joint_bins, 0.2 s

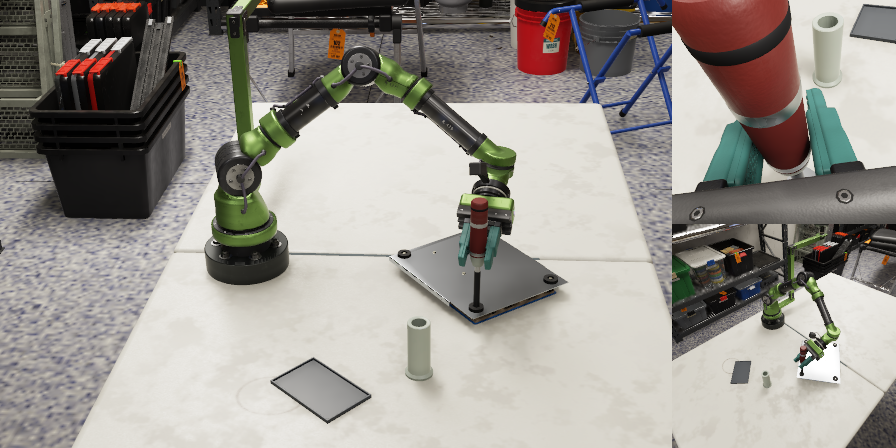R joints -17 49 -28 84 -70 83 -83, 456 -207 145, -19 -88 -44, -98 21 0, 34. Camera 422 -1718 1019, -12 87 -47, 99 11 -4

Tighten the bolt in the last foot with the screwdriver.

128 128 128 128 128 127 129 0
